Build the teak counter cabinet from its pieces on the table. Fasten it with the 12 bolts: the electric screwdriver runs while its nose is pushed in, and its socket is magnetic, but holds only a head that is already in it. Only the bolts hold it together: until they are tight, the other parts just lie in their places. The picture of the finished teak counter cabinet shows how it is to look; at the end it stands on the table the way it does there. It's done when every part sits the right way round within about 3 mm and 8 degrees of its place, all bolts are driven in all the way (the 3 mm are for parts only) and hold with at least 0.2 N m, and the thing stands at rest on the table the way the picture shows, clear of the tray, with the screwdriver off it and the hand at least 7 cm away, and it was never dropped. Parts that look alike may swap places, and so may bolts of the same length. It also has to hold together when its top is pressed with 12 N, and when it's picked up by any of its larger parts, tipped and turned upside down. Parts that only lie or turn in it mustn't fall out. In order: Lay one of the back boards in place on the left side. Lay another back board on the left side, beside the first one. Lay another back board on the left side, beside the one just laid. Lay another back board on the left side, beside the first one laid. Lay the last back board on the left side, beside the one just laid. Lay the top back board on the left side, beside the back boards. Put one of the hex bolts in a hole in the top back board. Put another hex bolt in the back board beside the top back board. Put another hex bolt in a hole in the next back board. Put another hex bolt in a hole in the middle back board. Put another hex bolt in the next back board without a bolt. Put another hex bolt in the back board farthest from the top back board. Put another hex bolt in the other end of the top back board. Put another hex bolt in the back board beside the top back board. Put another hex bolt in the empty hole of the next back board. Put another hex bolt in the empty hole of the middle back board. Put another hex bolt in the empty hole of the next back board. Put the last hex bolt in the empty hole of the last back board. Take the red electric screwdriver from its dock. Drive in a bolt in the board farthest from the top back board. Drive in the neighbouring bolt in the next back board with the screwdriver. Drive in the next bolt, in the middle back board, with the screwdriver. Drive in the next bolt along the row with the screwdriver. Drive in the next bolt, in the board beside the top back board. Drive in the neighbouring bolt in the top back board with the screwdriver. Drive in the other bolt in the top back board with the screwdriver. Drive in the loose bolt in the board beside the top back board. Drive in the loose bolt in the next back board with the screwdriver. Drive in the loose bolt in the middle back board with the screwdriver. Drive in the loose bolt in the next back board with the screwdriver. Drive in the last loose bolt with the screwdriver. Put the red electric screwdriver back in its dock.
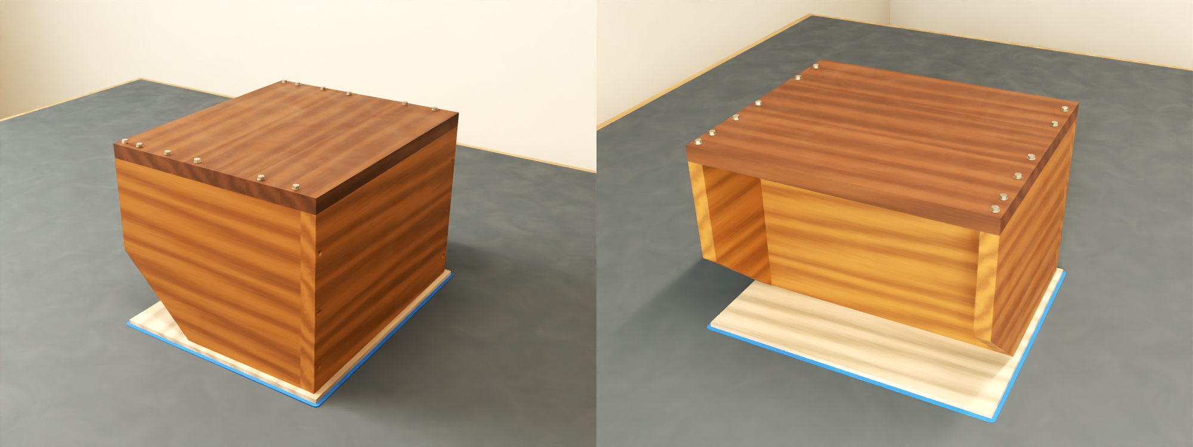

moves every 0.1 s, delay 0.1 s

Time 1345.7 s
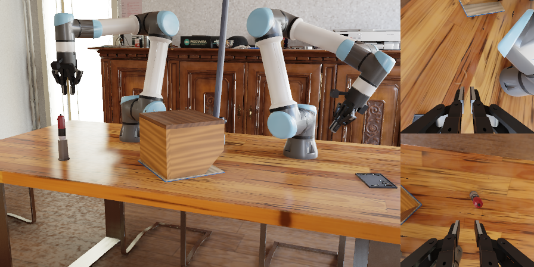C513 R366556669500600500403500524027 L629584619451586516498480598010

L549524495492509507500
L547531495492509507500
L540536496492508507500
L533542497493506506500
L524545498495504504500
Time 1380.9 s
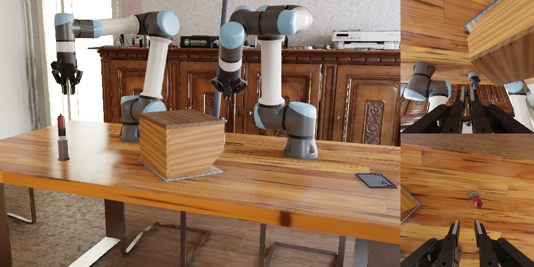C513 R366556669500600500403500524027 L525555622503575567401495510006

L479528503507494496500
L491530499
L498526498
L500518498
L500509499
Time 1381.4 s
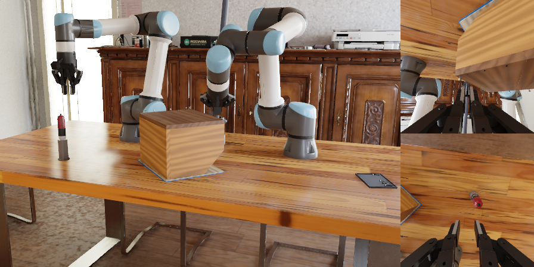C513 R366556669500600500403500524027 L517568623503568573400500504006

hold
hold
hold
L500500499
hold
hold
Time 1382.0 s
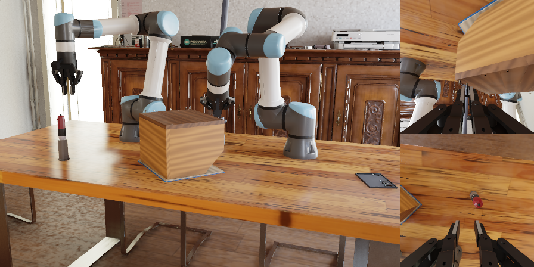C513 R366556669500600500403500524027 L517569623502569573400500504006

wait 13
L500502499
L499504498
L499505498
L499503499
L500502500
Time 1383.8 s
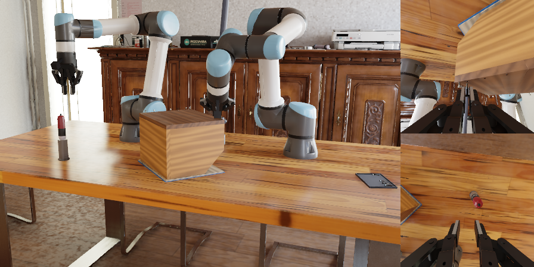C513 R366556669500600500403500524027 L517570622502569573400500504006

L500501500
L500501500
L500501500
L500502501
L499502501
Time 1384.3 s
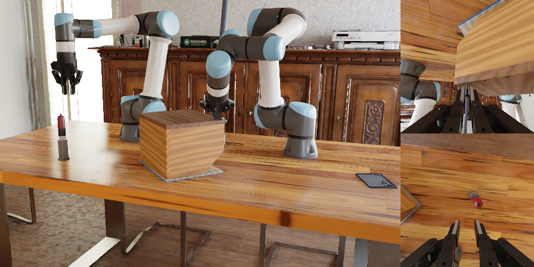C513 R366556669500600500403500524027 L517571622502569573400500504006

L499502500
L499502500
L500502501
hold
hold
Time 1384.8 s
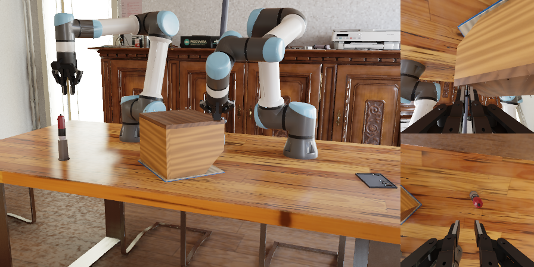C513 R366556669500600500403500524027 L517572622503569573400500504006

hold
hold
hold
hold
L499501500500500500514
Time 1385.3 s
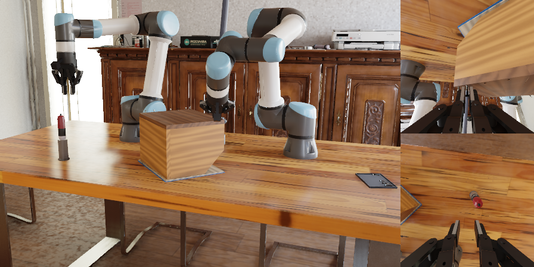C513 R366556669500600500403500524027 L517572622503569572400500504006

L499501500500500500504
hold
hold
hold
hold
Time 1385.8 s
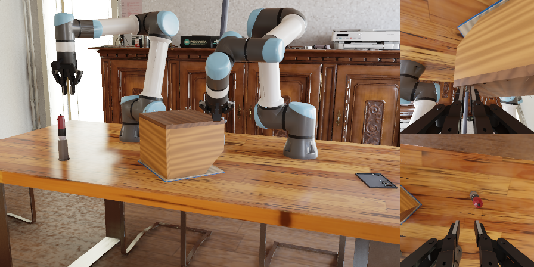C513 R366556669500600500403500524027 L517573622503569572400500504010

hold
hold
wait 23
L500498500
L501491500
L501482501
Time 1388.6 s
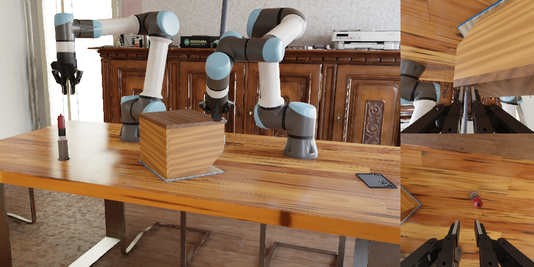C513 R366556669500600500403500524027 L517572622503569573400500504010

L503471501
L507466501499498499500
L519471499495494495500
L533481497492491492500
L542494497491490491500
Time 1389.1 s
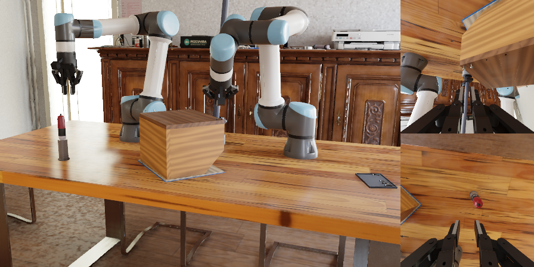C513 R366556669500600500403500524027 L521558622502572570400503499010

L545503496491489490500
L546509496490488489500
L545511497489488489500
L545513497489489489500
L546516496489489488500
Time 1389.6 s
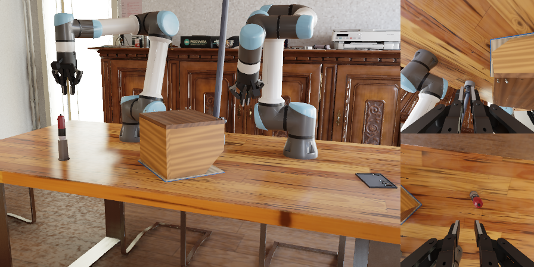C513 R366556669500600500403500524027 L545560621502582557405519476010

L546516496489489488500
L548515496489489489500
L547515496489489489500
L546516496489489488500
L546515497489489488500
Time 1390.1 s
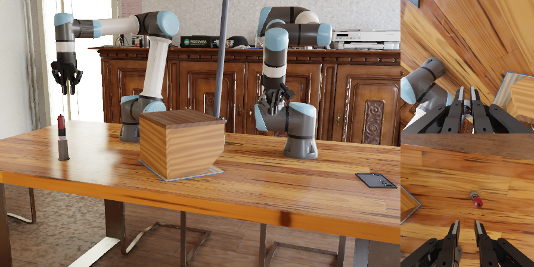C513 R366556669500600500403500524027 L570568618508591541418529452010

L546514498489489489500
L547515498489488489500
L547516498489489488500
L546516498489489488500
L545515498489489488500
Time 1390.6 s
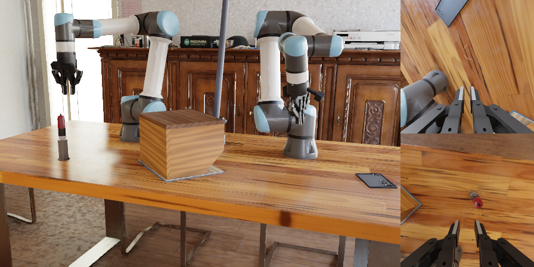C513 R366556669500600500403500524027 L595576617519594527437533429010

L546516498489489488500
L546516498489489488500
L546517498489488488500
L544517498490488489500
L544516499490489488500
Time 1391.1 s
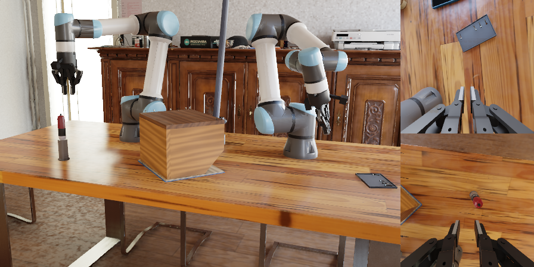C513 R366556669500600500403500524027 L620585616533593515462528412010

L544515499490489488500
L544517498489488488500
L544518498489488488500
L544520500490488488500
L543521501490489489500
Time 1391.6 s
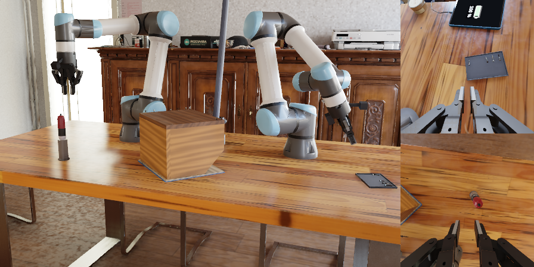C513 R366556669500600500403500524027 L645594615549587508488515402010

L540527502491489489500
L537533503492489490500
L525536502494492493500
L511537500497496497500
L503531499
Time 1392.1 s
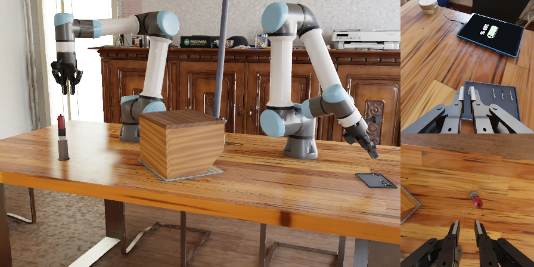C513 R366556669500600500403500524027 L664609616560580506510501400010

L500525500500500499500
L499513500
L500505500
L500501499
hold
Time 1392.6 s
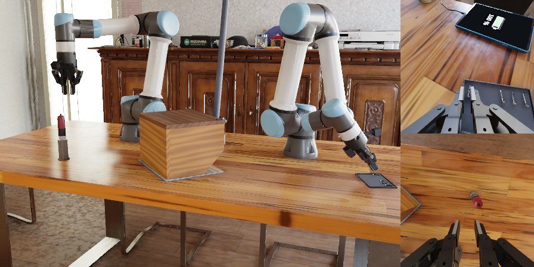C513 R366556669500600500403500524027 L665620616561579507511500401010

hold
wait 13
L500503500500501500500
L500506501500502500500
L499507501
L499505500
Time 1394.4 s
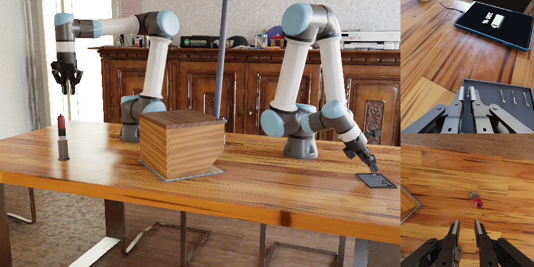C513 R366556669500600500403500524027 L665621616561579506509500400010

L500503497
L500502495
L499501494
L498500493
L499499494
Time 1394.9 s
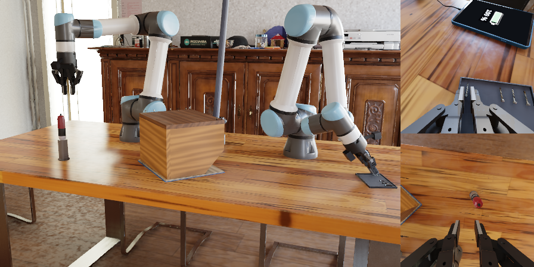C513 R366556669500600500403500524027 L664623614561579506509500400010

L500499496
L500500499
L500499501
L500499502
hold
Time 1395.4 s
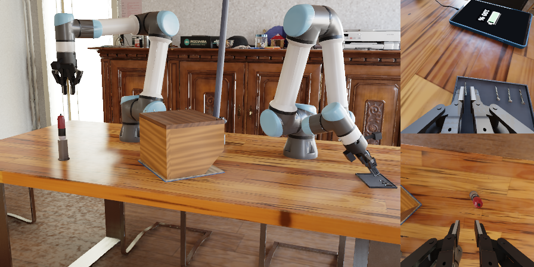C513 R366556669500600500403500524027 L664622613561579506509500400010

hold
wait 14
L501500500500499500500
L502500501500495500500
L502501501500493500500
hold
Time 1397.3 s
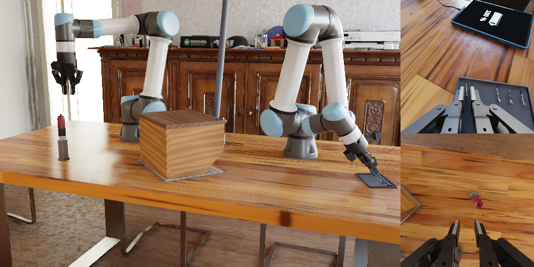C513 R366556669500600500403500524027 L665622613561579507512500401010

L500502501
hold
L500502500
hold
L500501500
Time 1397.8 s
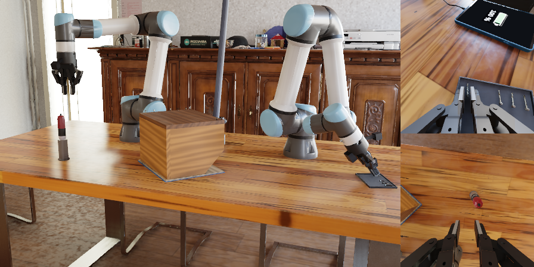C513 R366556669500600500403500524027 L665623613561579510516500401010

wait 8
L500500500500500500495
L500500500500500500495
L500500500500500500495
hold
hold
hold
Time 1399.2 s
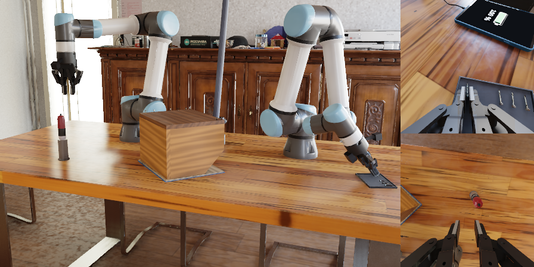C513 R366556669500600500403500524027 L665624613561579510515500401006

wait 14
L500493500
L500484500
L497472500499500500500
L494464500499501501500
L482462500498501504500
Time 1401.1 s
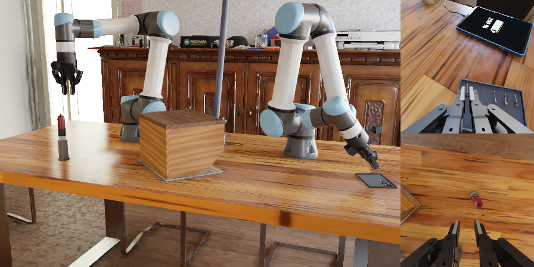C513 R366556669500600500403500524027 L664615613561579509515499401006

L468464499497501509500
L457469499497500512500
L452476500497500513500
L449479500497500514500
L449481500497500515500
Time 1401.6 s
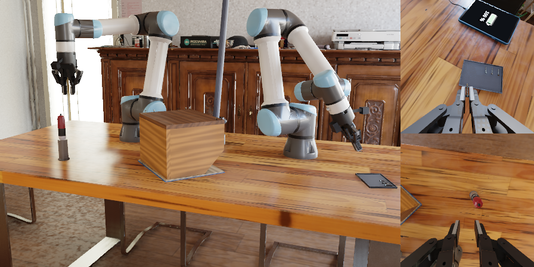C513 R366556669500600500403500524027 L644598613547588503514496401006

L448481499498500515500
L447482499498500515500
L447482500498500515500
L448484501498500515500
L448483501498500516500
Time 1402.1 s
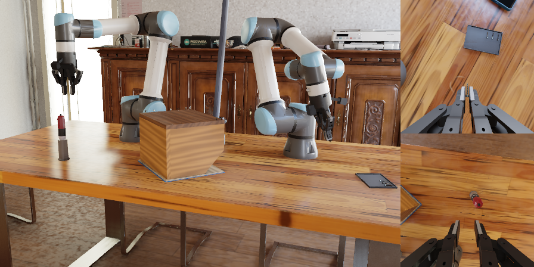C513 R366556669500600500403500524027 L616588614524597498515494401006

L449482502498500516500
L449482502498500516500
L449482502498500515500
L448482503498500515500
L447482504498501516500
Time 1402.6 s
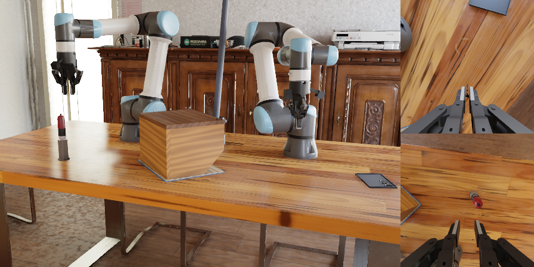C513 R366556669500600500403500524027 L588578615498600493516494402006

L448483503498501516500
L448483501498500516500
L448483501498500516500
L448482502498501516500
L449481503499501516500
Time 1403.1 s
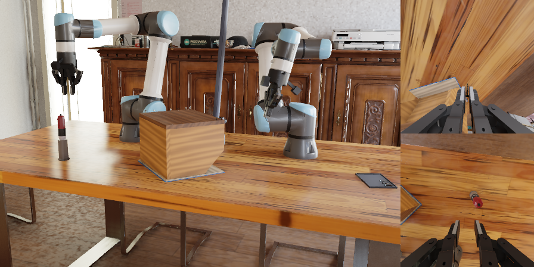C513 R366556669500600500403500524027 L560569617472595490517494402006

L450481503499500516500
L450481503498500516500
L450481503498501516500
L448482503498501517500
L447485503499501518500
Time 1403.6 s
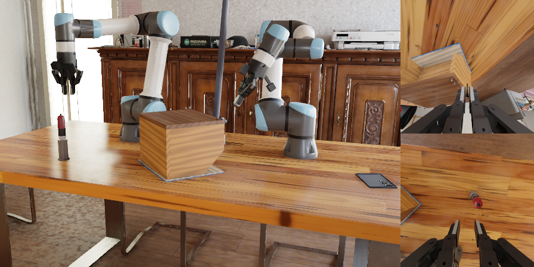C513 R366556669500600500403500524027 L533558620447584488518496402006

L450494504499502517500
L457506503499502515500
L471519503500501511500
L487529502500501506500
L496529500
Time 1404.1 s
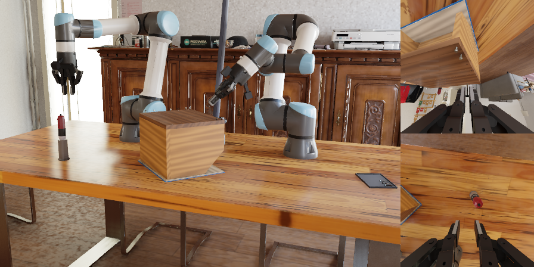C513 R366556669500600500403500524027 L512560622430570489516500401006

L499523499500500502500
L500514499
hold
hold
hold
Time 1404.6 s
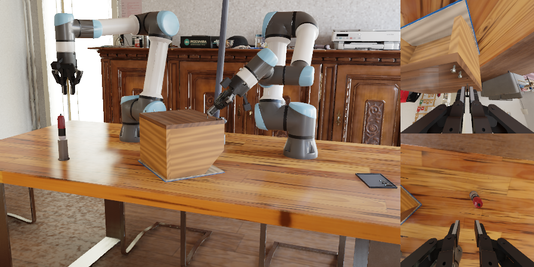C513 R366556669500600500403500524027 L512569622428568489516500401006

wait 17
L501502501
L502503501
L502504500
L501504500
L500504500
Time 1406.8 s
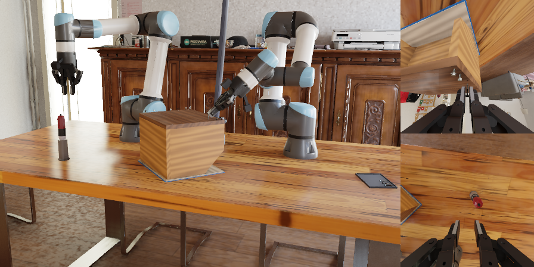C513 R366556669500600500403500524027 L512570622428568489516500401006

hold
L500501500
L500501500
L500502500
L500502500
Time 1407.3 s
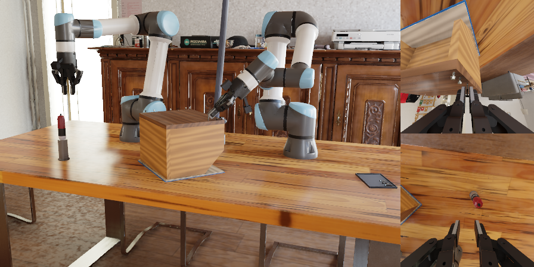C513 R366556669500600500403500524027 L512571622428568489516500401006

L499502500
L499502500
L500503500
hold
hold
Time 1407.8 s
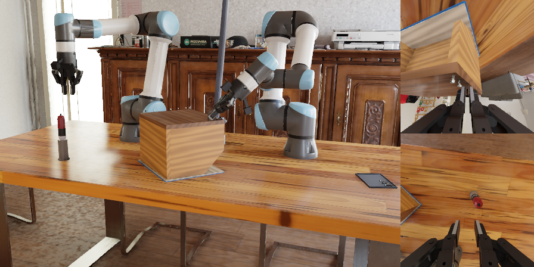C513 R366556669500600500403500524027 L512572622428569489516500401006

hold
hold
hold
hold
L499500500500500500504
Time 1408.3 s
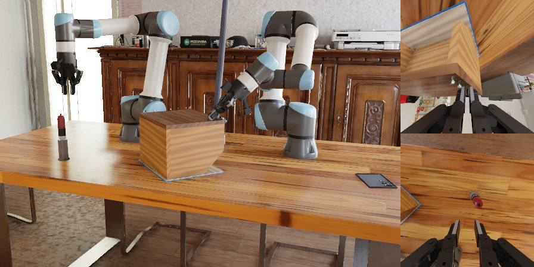C513 R366556669500600500403500524027 L512573622428568489516500401006

hold
L500500500
hold
hold
hold
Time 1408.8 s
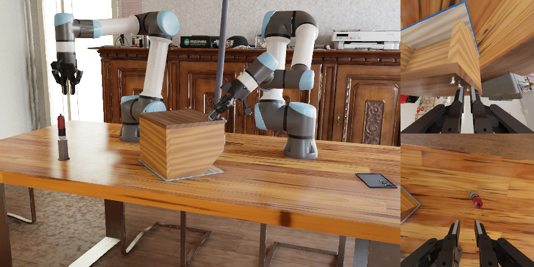C513 R366556669500600500403500524027 L512572622428568489516500401010

hold
hold
hold
hold
hold
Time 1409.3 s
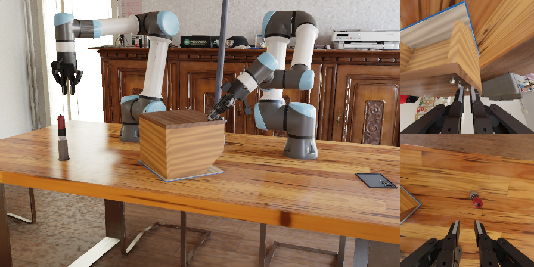C513 R366556669500600500403500524027 L512572622428568489516500401010

hold
hold
hold
hold
hold
